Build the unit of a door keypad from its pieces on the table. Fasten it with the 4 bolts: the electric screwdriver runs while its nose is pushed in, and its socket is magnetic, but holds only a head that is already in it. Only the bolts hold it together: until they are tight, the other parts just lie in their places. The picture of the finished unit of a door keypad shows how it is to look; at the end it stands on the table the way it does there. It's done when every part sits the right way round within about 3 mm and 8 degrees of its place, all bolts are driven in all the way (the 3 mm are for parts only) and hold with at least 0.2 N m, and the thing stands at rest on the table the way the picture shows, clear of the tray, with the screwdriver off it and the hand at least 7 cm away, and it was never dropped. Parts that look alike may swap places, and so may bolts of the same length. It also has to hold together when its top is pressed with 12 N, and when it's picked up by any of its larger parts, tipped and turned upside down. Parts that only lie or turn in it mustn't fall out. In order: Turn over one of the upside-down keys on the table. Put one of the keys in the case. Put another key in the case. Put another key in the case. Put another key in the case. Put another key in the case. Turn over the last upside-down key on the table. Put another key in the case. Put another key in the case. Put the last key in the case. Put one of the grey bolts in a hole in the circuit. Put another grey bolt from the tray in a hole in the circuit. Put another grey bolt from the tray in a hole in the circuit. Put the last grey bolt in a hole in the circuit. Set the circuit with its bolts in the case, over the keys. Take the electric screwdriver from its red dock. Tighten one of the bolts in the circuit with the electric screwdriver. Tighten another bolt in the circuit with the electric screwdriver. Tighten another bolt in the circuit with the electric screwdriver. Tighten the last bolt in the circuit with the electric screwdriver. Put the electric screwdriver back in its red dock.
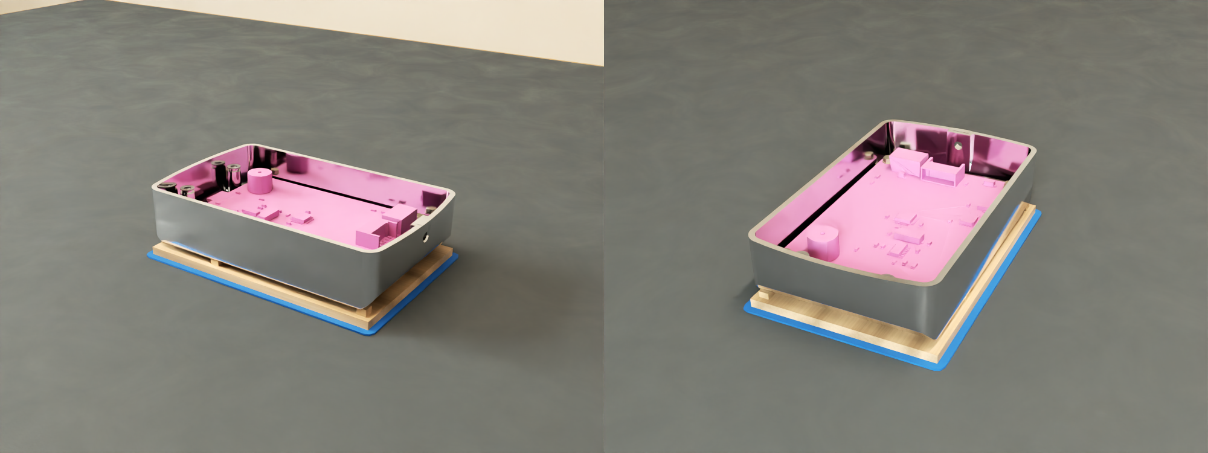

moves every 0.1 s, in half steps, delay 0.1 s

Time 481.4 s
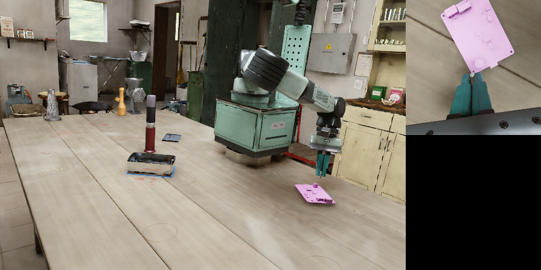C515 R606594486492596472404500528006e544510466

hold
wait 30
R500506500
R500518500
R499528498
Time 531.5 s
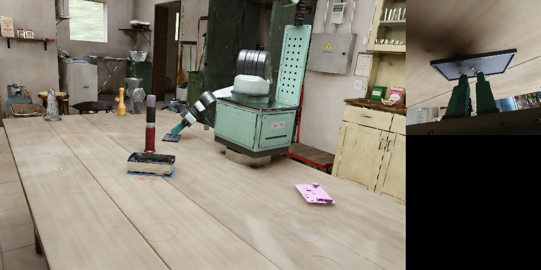C515 R472599604424566500500500400014e588538637

R500516500501500512503e519526482
R501512502e500504497
R500508500e494494505
R498506501500500500496e490492507
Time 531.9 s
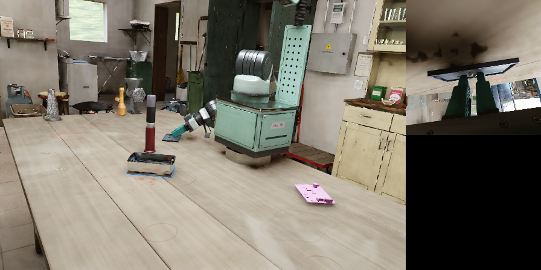C515 R472601604419559500500501400017e590541635

hold
hold
hold
hold
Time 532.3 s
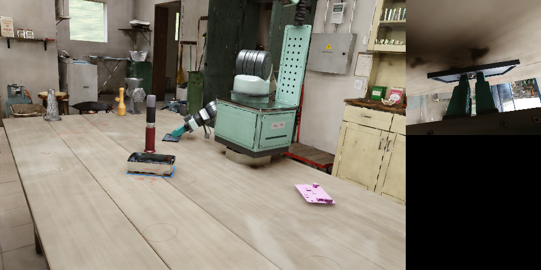C515 R472602604419558500500500400013e590540636

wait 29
R501504502e494492505
hold
Re492492506
hold
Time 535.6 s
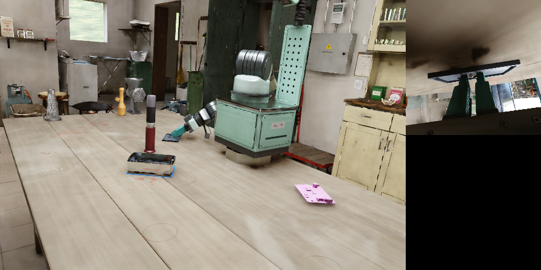C515 R472602604419558500500500400013e589539636

hold
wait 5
R500504503500502500494
hold
hold
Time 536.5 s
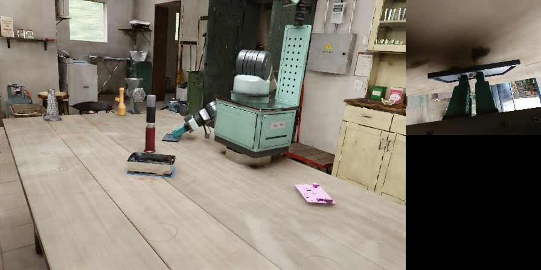C515 R472602604418558501499500400012e589539636

R501504502500500497500
R501504502500500497497
hold
hold
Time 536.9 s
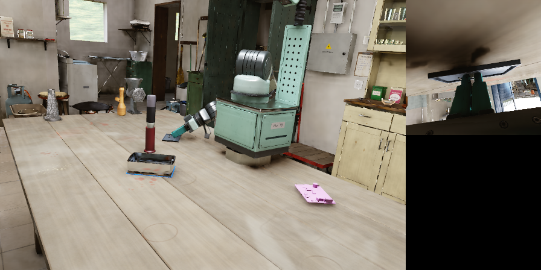C515 R472602604419558500500500400006e589539637

hold
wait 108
R501498502
R501488502499500496500e480466520
R498478501501500487500
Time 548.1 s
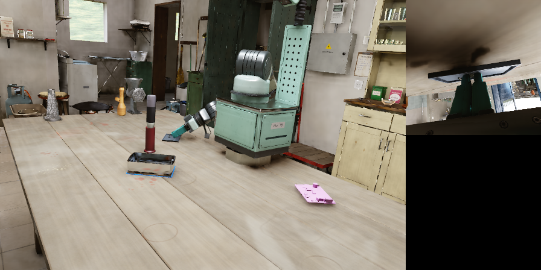C515 R472601604419559501499500400006e587536638

R498474501499500468500
R500474500499500454500
R502474499500498441500e333322539
R502476499502500437500
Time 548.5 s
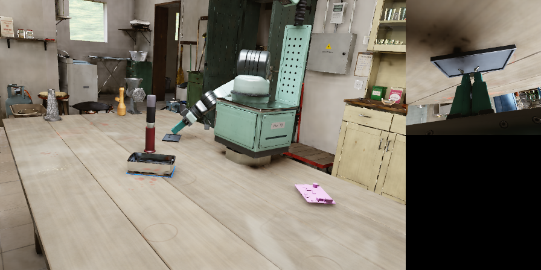C515 R472596604437577500500500400006e562507649

R502478499501500440500e330328469
R500478500501500443500
R498478501500500446500e364372428
R496476501499500451500
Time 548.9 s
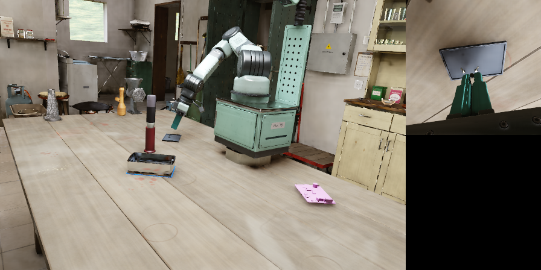C515 R472591604475597501500501400006e529474639

R497482500499500461500
R497488500499500474500
hold
R500498500499500496500
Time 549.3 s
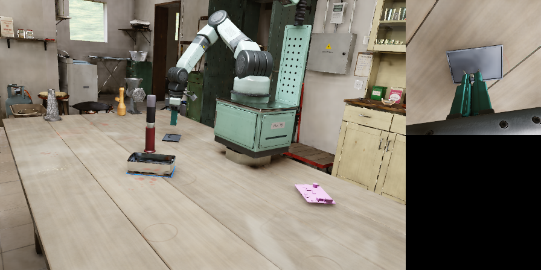C515 R472588604499600500500500400006e519469633

hold
R500500500
hold
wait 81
R501500494
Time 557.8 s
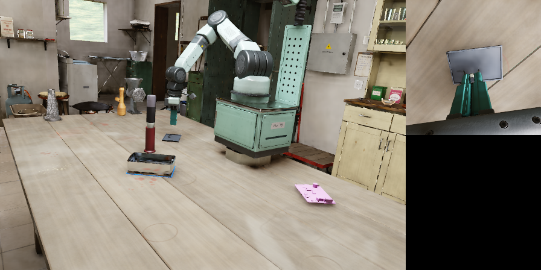C515 R472588604500600500500500400006e519469633

R503496483
R506494464502496499500
R509490437500494497500
R514488413499492496500e459490473
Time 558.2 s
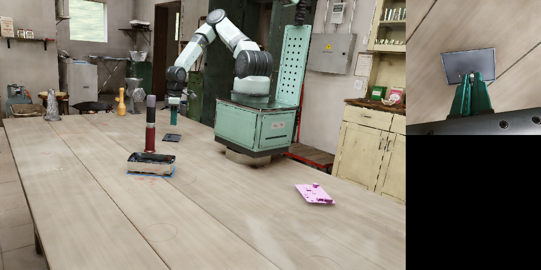C515 R473587596501600500502500400006e515467630

R515486401500492493500
R516486392500490493500e442496460
R518484388501490494500
R521486392501490494500e437500449
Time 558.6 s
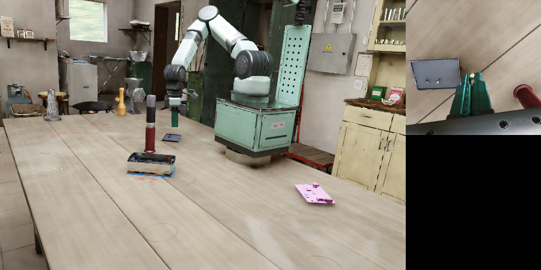C515 R476583574505600501509500400006e503465621

R522488393501490494500
R522490393498490494500
R521492396500490493500e435512436
R520494394500490493500
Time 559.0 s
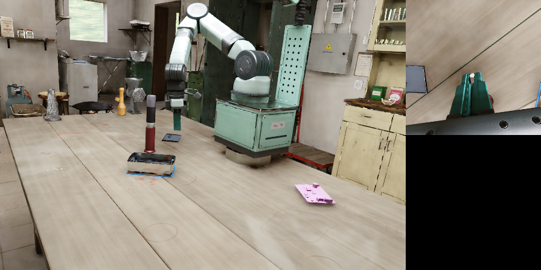C515 R481581552509600502516500401006e489466608

R522496393501488494500
R524498396501488494500e439522418
R529498400500488493500
R533498405500488493500
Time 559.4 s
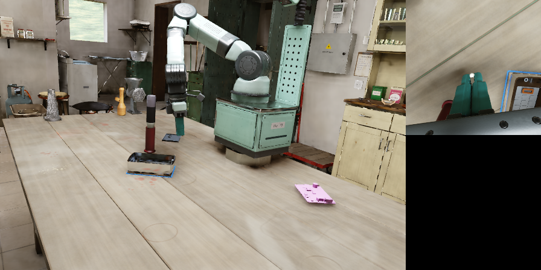C515 R486581530514599504524500403006e476471591

R541498406503488493500e459522409
R550498405503488493500
R555498409501490494500
R561502414501490494500
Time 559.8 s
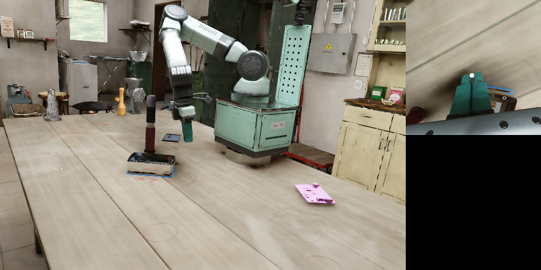C515 R498580507518598507533501406006e468475570

R569502418501488492500e482528400
R578502427501488492500
R583502433501490494500
R586502438502490496500e505524400
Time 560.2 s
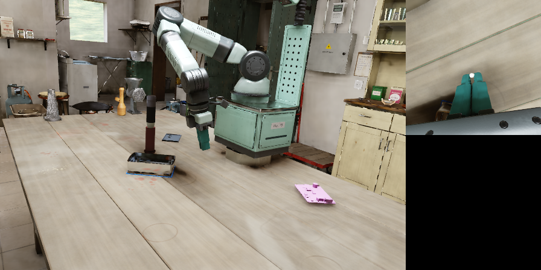C515 R514581492522597510541500409006e466479547

R591502437503490493500
R592504439503490493500
R591508442501490494500
R592512446501490494500
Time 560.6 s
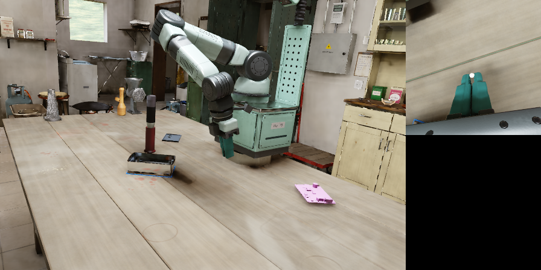C515 R532582480525596514547500412006e469485525

R593514448502490496500
R591516449502492496500e544536407
R591518452501492494500
R592520453501492494500
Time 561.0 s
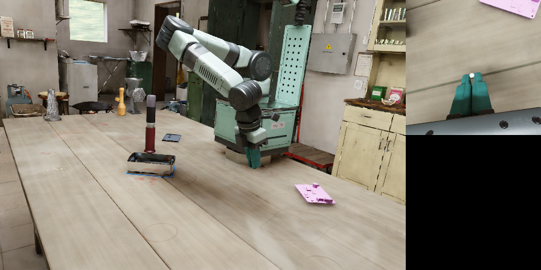C515 R551585469527595517553500415006e479492505

R595522454502492496500
R595524454502494496500
R593528455502494496500
R588532459502492496500
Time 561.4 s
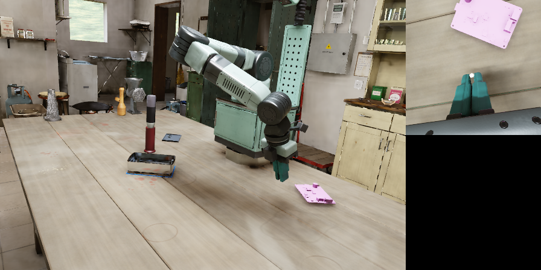C515 R572590459529594521558501418006e493500487

R580540464500494497500
R565544471500496497500
R533538484
R511530495
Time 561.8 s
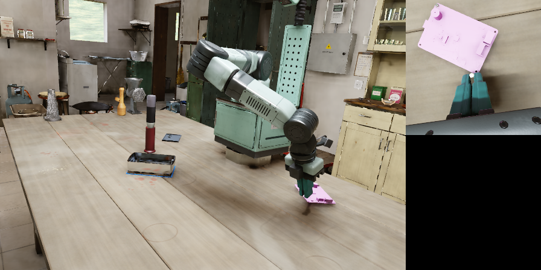C515 R585600453529593523560501420006e505509478

hold
hold
hold
hold
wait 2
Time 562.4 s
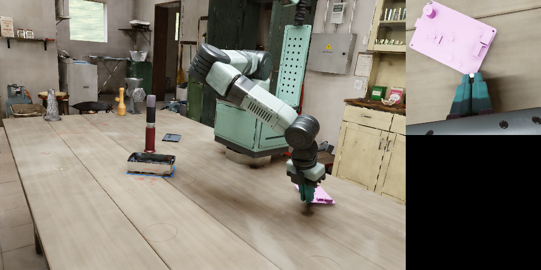C515 R585601453530593522560500420006e505510478

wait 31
R500500500500500497500
R500502500
hold
R500504500
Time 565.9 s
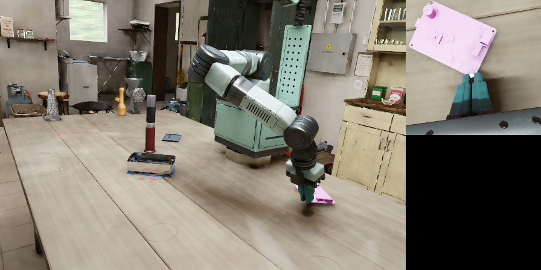C515 R585601453531592523560499420006e504511479

R500506500
R500506500
R500504500
R499504498
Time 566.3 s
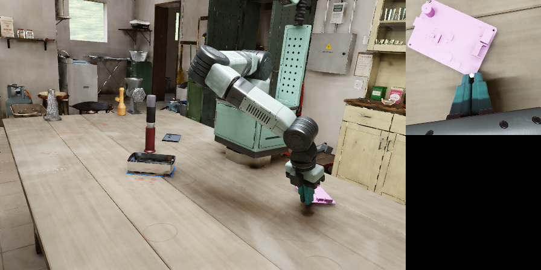C515 R585602453531592523560500420006e504511478

R499504498
hold
hold
hold
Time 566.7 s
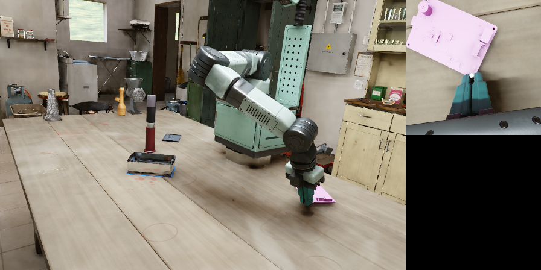C515 R585602453531592523560500420006e505512478

hold
hold
hold
hold
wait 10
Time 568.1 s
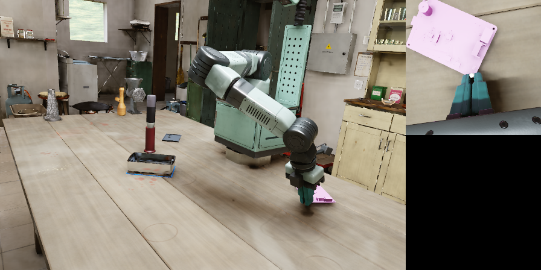C515 R585602453531592523560500420006e505512478

hold
hold
hold
hold
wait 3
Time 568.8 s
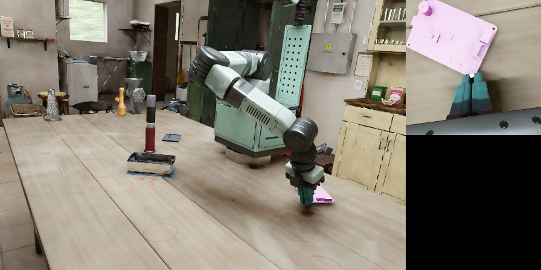C515 R585602453531592523560500420006e505512478

hold
hold
hold
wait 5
R500502500
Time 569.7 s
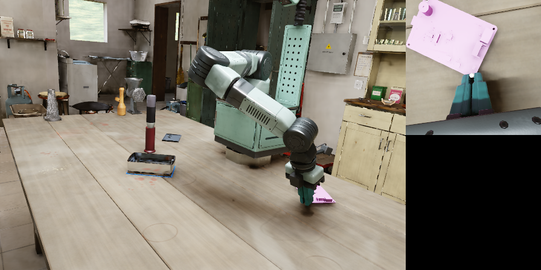C515 R585602453531592523560500420006e505512478

R501502502497500500500
R501502502e495506504
hold
hold
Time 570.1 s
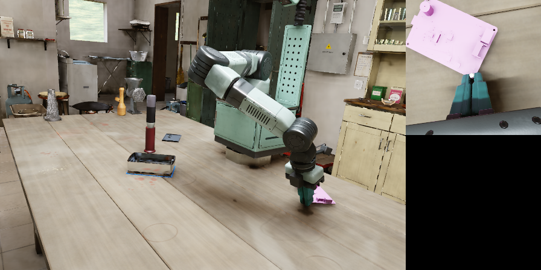C515 R585603453531593522560498420006e504513479

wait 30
R500502500
hold
R500502500500500500504
R500500500
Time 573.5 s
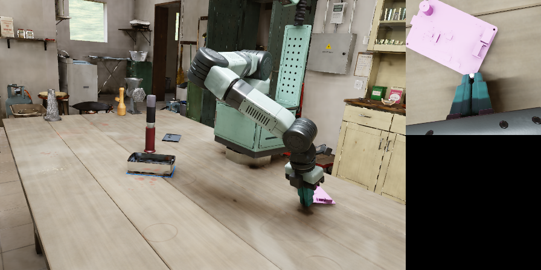C515 R585603453531593522560498420006e504513479

hold
hold
hold
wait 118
R500496500
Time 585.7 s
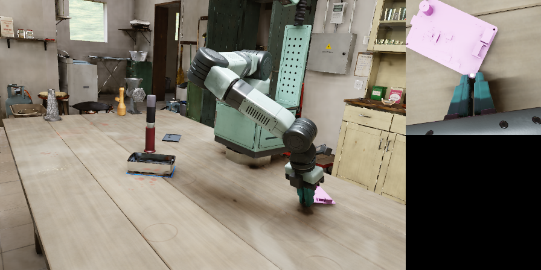C515 R585603453531593522560498420010e504513479

R499484498
R499464498
R499438498
R491422504500504500500
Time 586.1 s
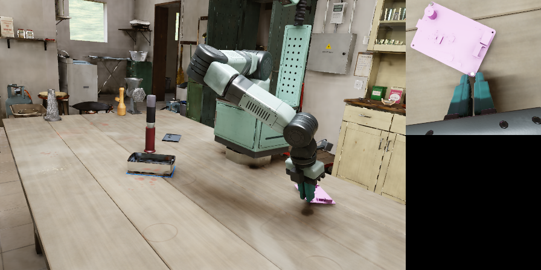C515 R585596453531593521560498420010e503508480

R466418515498514501500
R441428525500524503500
R426444531500530503500
R415456536500534503500
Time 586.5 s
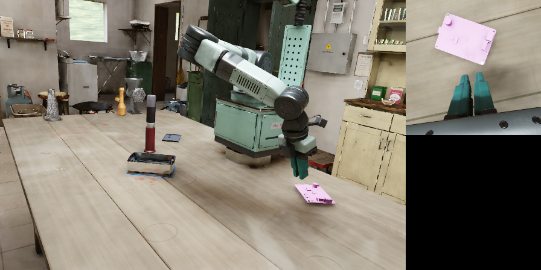C515 R571579459532594514544498410010e492493490

R412464539500534503500
R408466539500536503500
R409468541501538504500e444452600
R407470542499538506500
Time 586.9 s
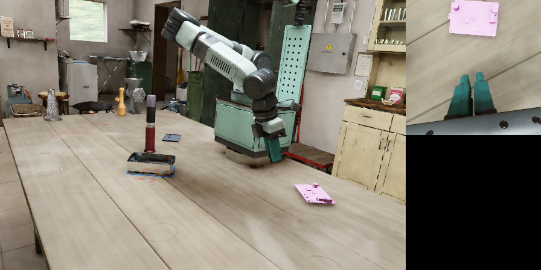C515 R552572467533594504518498402010e478482510

R413474540499538506500
R413478543501542504500
R413482547501544504500
R412486553502544506500
